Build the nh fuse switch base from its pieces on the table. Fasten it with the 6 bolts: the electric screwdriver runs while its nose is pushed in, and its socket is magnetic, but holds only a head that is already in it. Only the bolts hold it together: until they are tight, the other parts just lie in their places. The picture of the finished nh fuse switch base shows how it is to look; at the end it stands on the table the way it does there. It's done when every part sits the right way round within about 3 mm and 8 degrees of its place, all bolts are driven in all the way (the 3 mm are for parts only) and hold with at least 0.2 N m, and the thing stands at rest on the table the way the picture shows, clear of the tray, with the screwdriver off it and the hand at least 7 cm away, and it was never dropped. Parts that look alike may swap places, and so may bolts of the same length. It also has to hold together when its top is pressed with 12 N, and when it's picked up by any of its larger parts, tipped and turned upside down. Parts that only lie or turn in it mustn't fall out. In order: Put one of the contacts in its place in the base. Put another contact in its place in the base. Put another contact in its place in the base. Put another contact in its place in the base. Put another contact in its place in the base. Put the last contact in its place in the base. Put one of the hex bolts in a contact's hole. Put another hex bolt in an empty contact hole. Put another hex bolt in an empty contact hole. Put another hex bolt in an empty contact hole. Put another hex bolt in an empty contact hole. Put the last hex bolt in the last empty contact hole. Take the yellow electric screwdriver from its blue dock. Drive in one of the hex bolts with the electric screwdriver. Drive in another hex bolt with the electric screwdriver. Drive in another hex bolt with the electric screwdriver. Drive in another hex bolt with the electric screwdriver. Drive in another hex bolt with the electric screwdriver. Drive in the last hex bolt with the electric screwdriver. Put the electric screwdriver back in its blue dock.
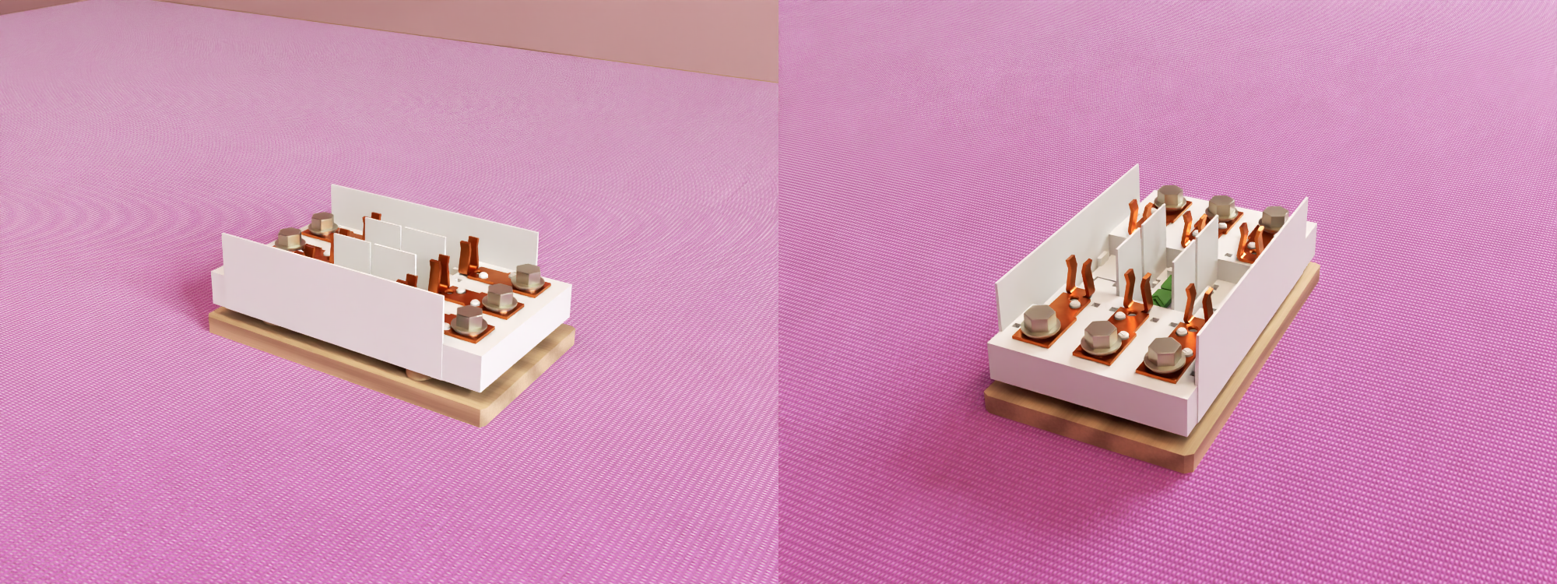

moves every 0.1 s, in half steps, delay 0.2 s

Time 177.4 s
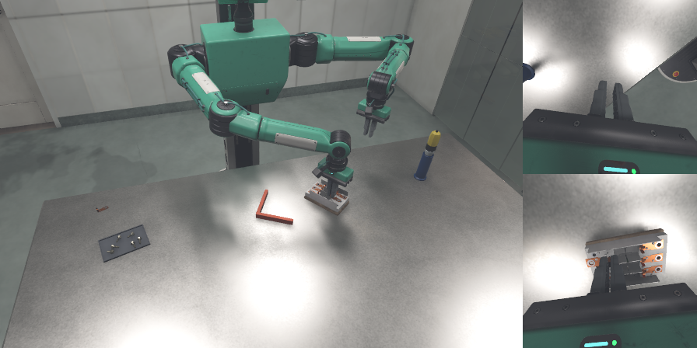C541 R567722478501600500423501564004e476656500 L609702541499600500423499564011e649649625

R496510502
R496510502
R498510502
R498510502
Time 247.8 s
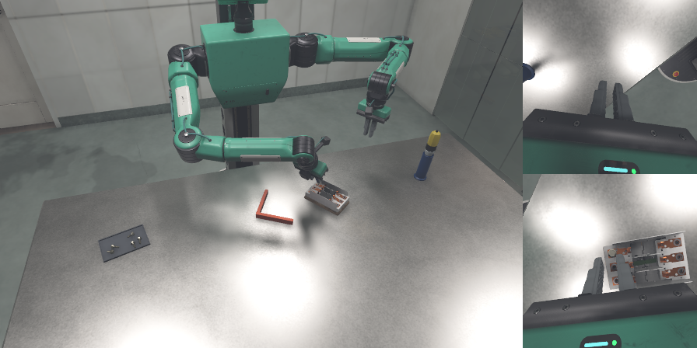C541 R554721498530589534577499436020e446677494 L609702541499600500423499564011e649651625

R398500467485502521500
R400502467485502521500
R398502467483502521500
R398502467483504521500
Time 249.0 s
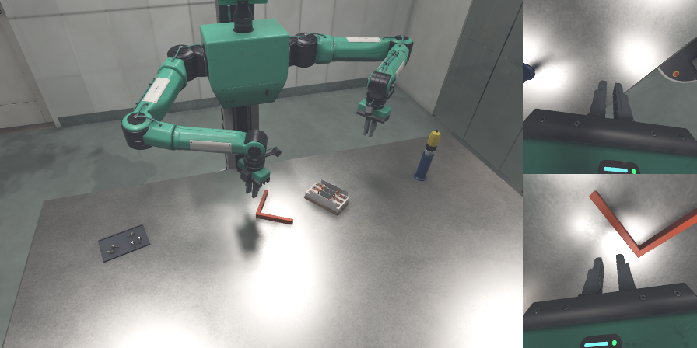C541 R494721478490599500571507429020e407661491 L609702541499600500423499564011e649651625

R398504467483504519500
R400502465483502519500e449480517
R400502467481502519500
R400502467481504519500
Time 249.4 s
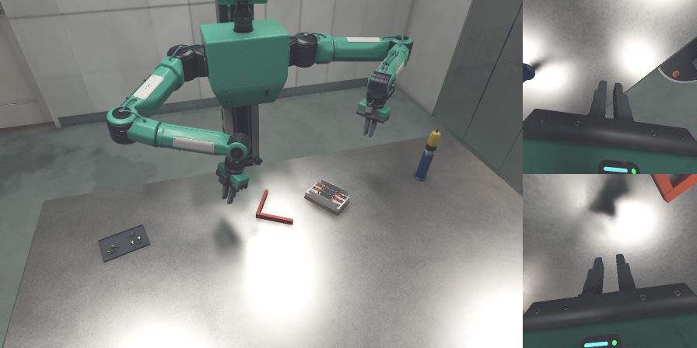C541 R473722471476596488567508427020e395658494 L609702541499600500423499564011e649651625

R400504469481504519500
R400500469481502519500
R398502469481502521500e454490523
R400502467481504519500 Le500500496
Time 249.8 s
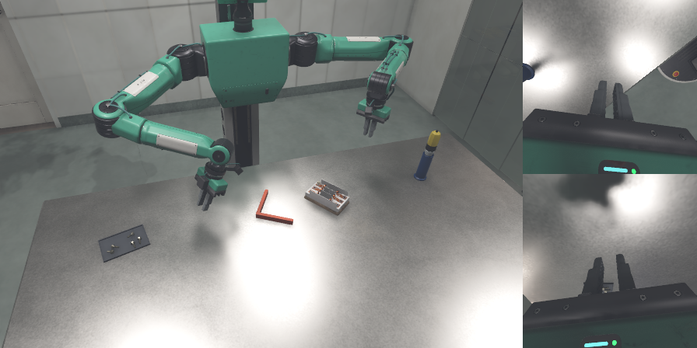C541 R449723463461588474565506424020e381654500 L609702541499600500423499564011e649650625

R400502465481504519500
R402500468481502519500
R400504467481502519500
R400502467481502519500
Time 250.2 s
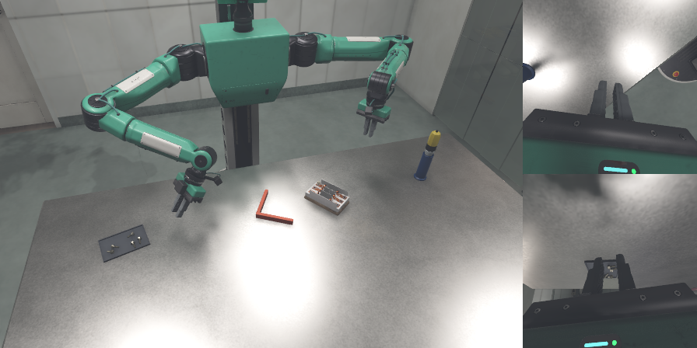C541 R428724456449578464562505422020e371652506 L609702541499600500423499564011e649650625

R400502469481502517500
R406504472481502517500e468500526
R415508474483502515500
R443512480487502511500
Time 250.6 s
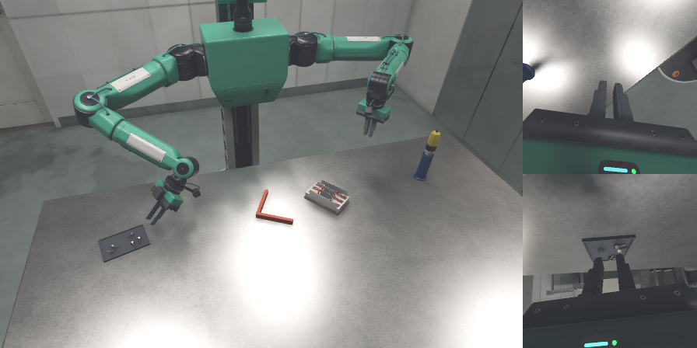C541 R407724449439565455561502420020e363653512 L609702541499600500423499564011e649650625

R468516492
R488510497498500502500
hold
hold
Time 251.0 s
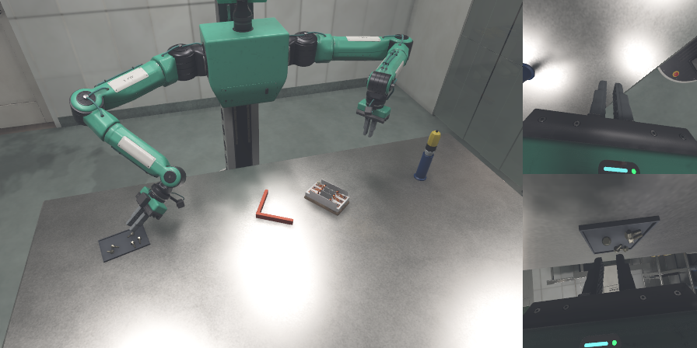C541 R397727445435558451560500420020e361654514 L609702541499600500423499564011e649650625

hold
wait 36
R500504500
R498514500498498502500
R496522500
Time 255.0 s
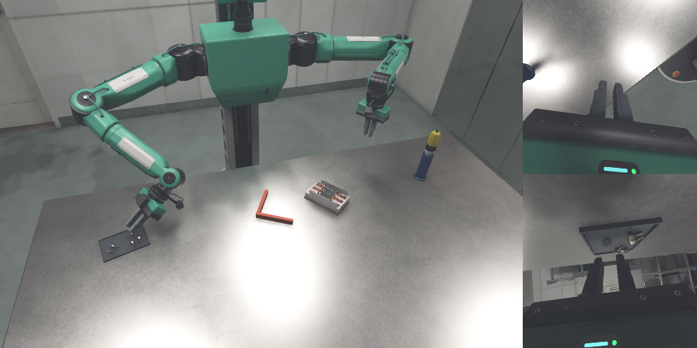C541 R397728445434558451560500420020e361654514 L609702541499600500423499564011e649650625

R496526500
R498520500
R498514500
hold
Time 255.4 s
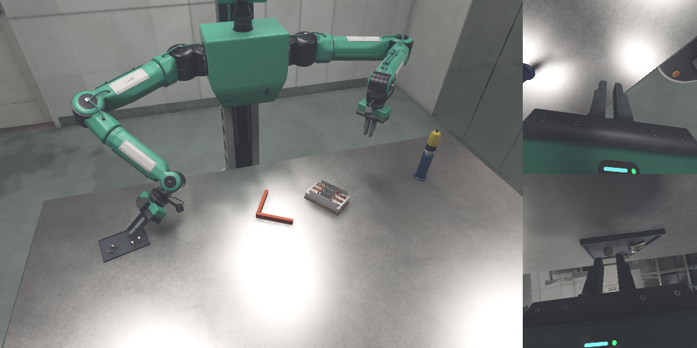C541 R396733445434557450560500420020e362657513 L609702541499600500423499564011e649650625

hold
R500498502500500500495
hold
hold
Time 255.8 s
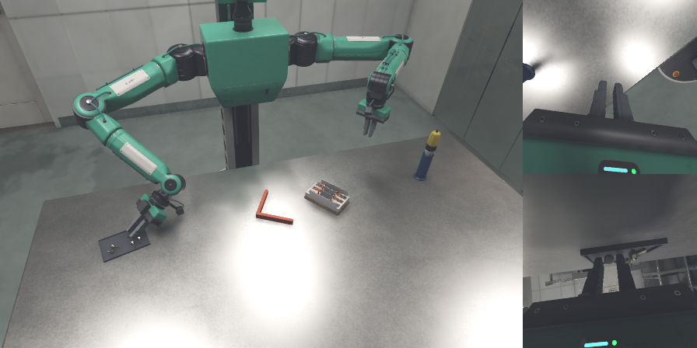C541 R396734445434557450560500420020e363657513 L609702541499600500423499564011e649650625

R498498502500500500495
hold
R500498502500500500496
R500498502500500500504
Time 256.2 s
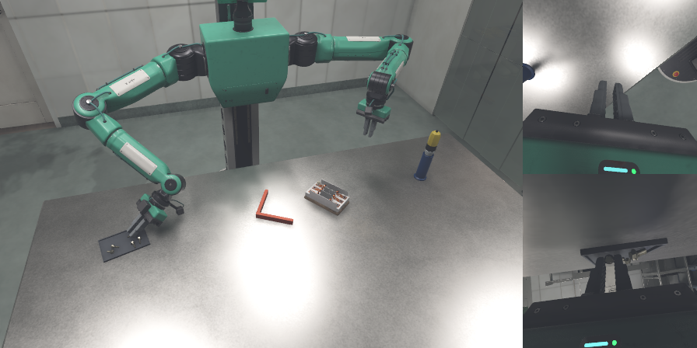C541 R396734445434557450560500420014e362657513 L609702541499600500423499564011e649650625

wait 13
R500496500
R500490502
R502480502
R502470502500498500500e498484500
R522466507510492505500
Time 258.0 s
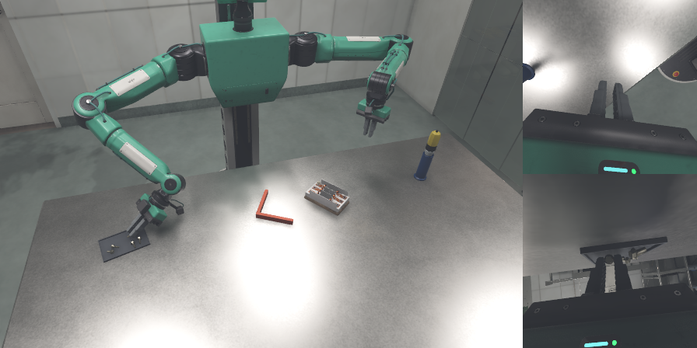C541 R396733445434557450560500420014e362656513 L609702541499600500423499564011e649650625

R549466515523482510500
R577474523535472516500
R590484530541466519500
R600490533545460519500e559482456
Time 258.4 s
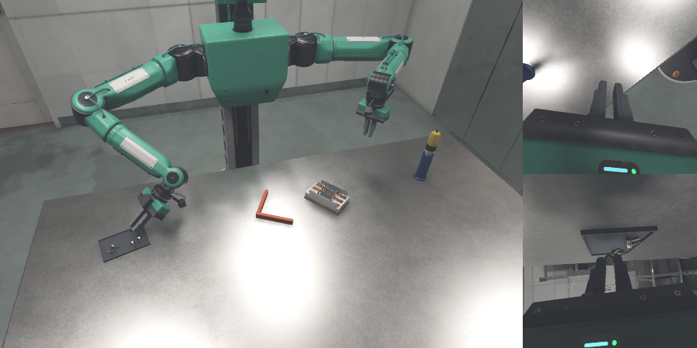C541 R401727446436559451565508425014e363653512 L609702541500600500423500564011e649650625

R600492533545460519500
R598494532543460519500
R598494532543458519500
R600494531543456519500e573482461
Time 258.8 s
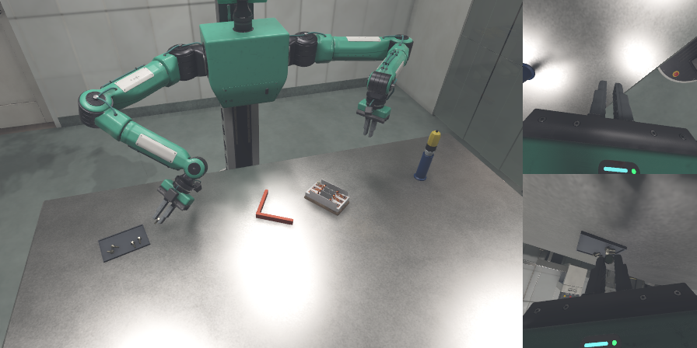C541 R424724453441566453580541456014e377649502 L609702541499600500423499564011e649650625

R600494531541456517500
R598494532539454517500
R598496534539454517500
R598494532539454517500e580486475
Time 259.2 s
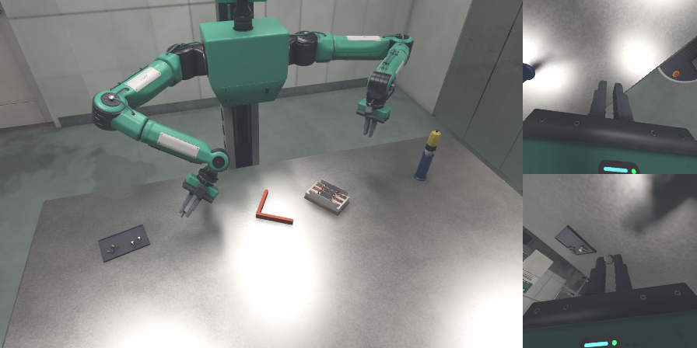C541 R445723459446572456580559498014e392646495 L609702541499600500423499564011e649649625

R600494533539452515500 Le500506496
R600492533537450514500
R600490533535450514500
R598494534535450514500
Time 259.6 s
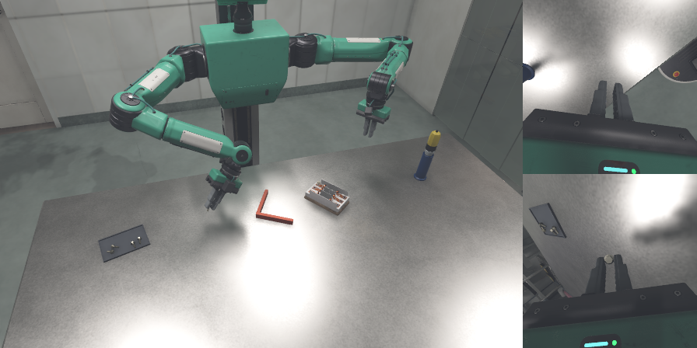C541 R466722465452578460566563542014e410642490 L609702541499600500423499564011e649650625

R598492530533450514500
R598492530533448512500
R596494530531448512500
R596494530531446512500
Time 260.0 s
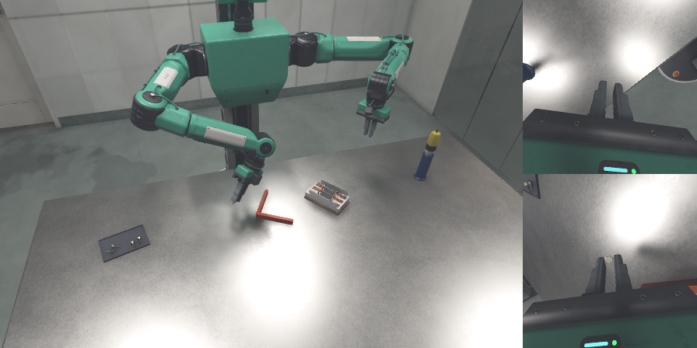C541 R488721472457582463537554576014e427642488 L609702541499600500423499564011e649650625

R596494532529446512500
R596492532529444510500
R596492530527444510500
R598492530528444508500
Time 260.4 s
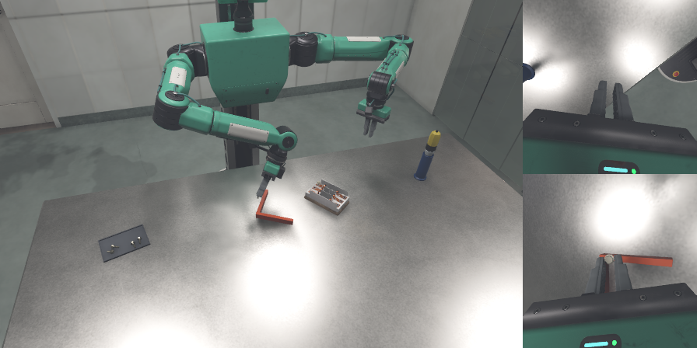C541 R506720477462586466504538592014e439642489 L609702541499600500423499564011e649650625

R598492532526444508500
R598494532524442508500
R598494532524440508500
R592500530522444507500
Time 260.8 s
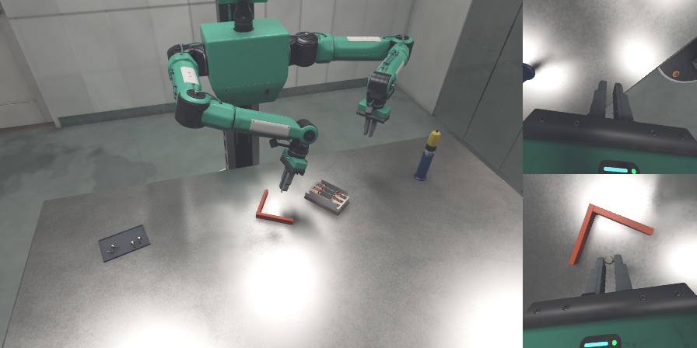C541 R530719485470591470459516590014e459643493 L609702541499600500423499564011e649650625

R584506528518448507500
R561514522512462503500
R531522514506478500500
R508518505502492500500
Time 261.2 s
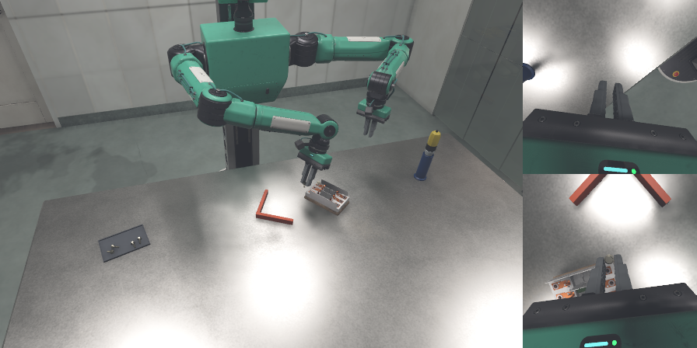C541 R547720490475593473430501571014e471645497 L609702541499600500423499564011e649650625

R500508500
hold
hold
hold
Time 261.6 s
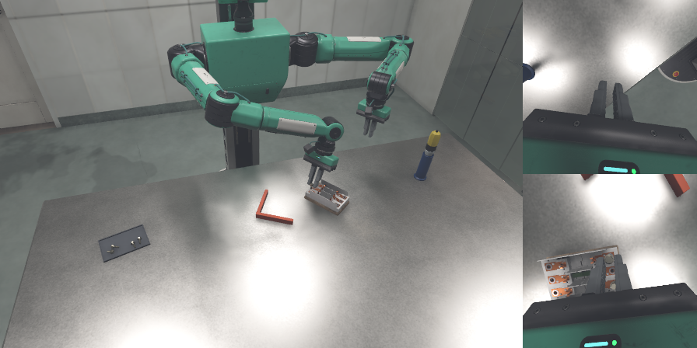C541 R551723492477594474423499564014e474647499 L609702541499600500423499564011e649650625

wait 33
R498500502500500498500
R496502502500500496500
R496504502498500496500
R498506502
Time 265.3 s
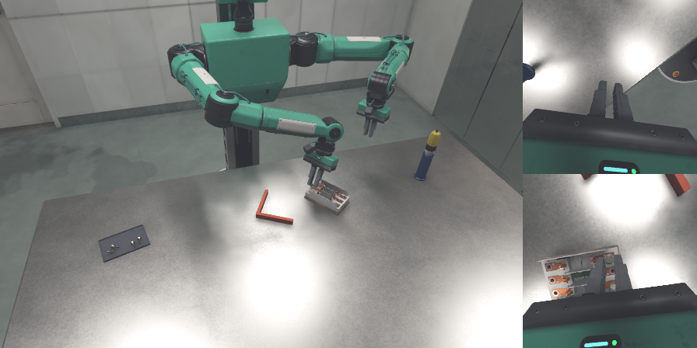C541 R552724492477594474423499564014e474647499 L609702541499600500423499564011e649650625

R498506502
R498504502
R498504502
R498504502
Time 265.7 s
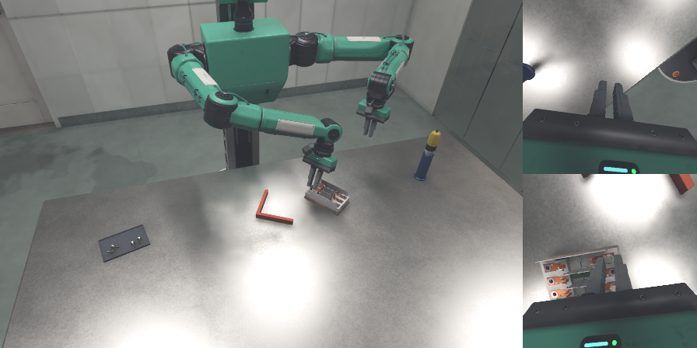C541 R551725491479594473423501564014e473648498 L609702541499600500423499564011e649650625

R498506502
R498504502
R498504502
R498506502
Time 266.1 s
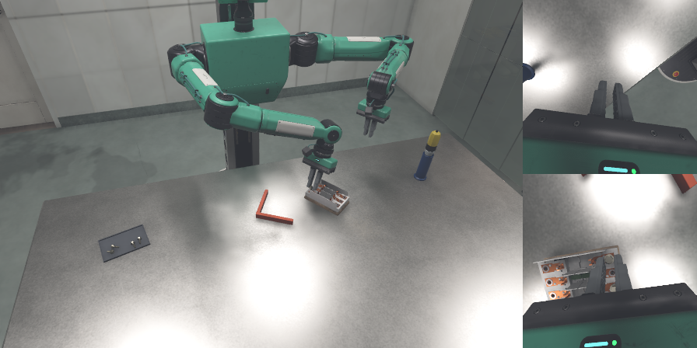C541 R551726492479594473423501564014e473649499 L609702541499600500423499564011e649650625

R498508502
R498506500
R498504500
hold
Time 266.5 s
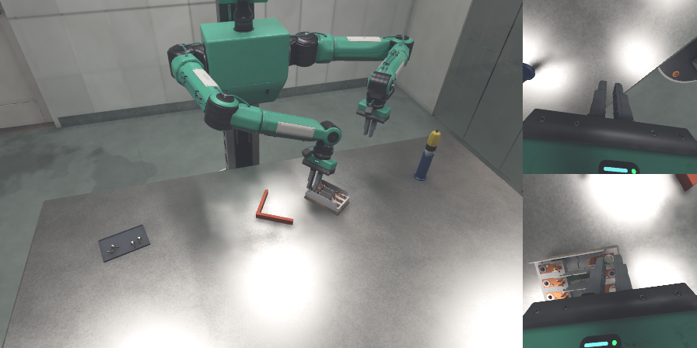C541 R551728492479594473423501564014e474650499 L609702541499600500423499564011e649650625

hold
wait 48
R498498502500500500514
R498498502500500500506
hold
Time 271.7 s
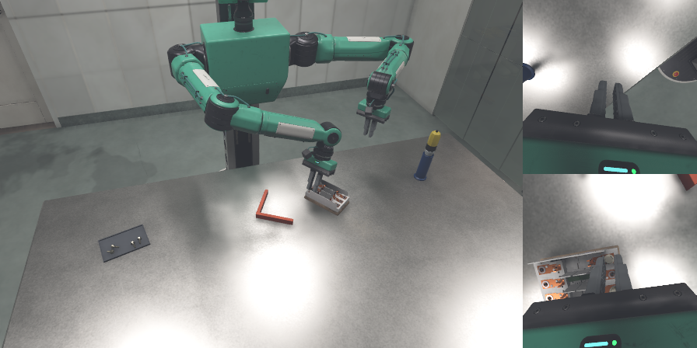C541 R551729491479594473423501564014e474650499 L609702541499600500423499564011e649650625

hold
R498496502
R498492502
R498484502
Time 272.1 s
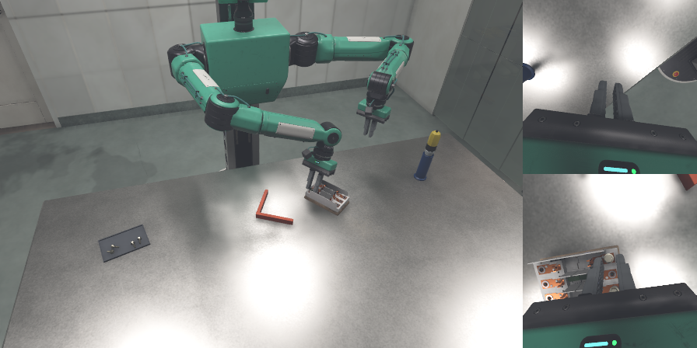C541 R551729492479594473423501564020e474650499 L609702541499600500423499564011e649650625

R500474502
R496468502
R484466501500506498500
R464470494498514494500
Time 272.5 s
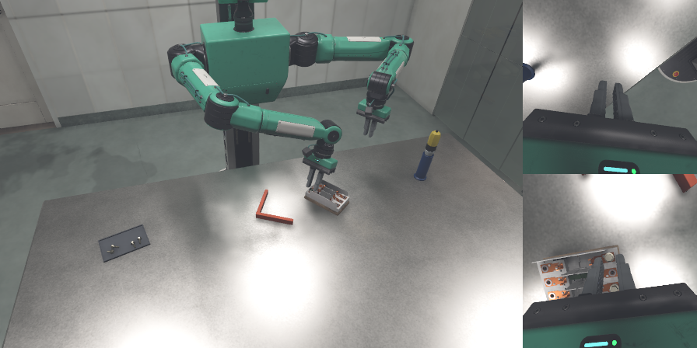C541 R552726492479594473423501564020e474648499 L609702541499600500423499564011e649650625

R433478482499526490500
R407490474499534486500
R396498469499538486500
R398502469499540486500
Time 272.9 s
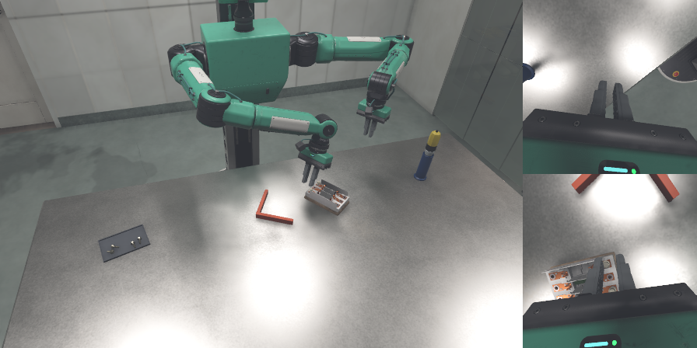C541 R542720489480595475432505573020e459644493 L609702541499600500423499564011e649650625

R400504469499540488500
R402504472499540488500
R400504471499540488500
R398502469499540488500
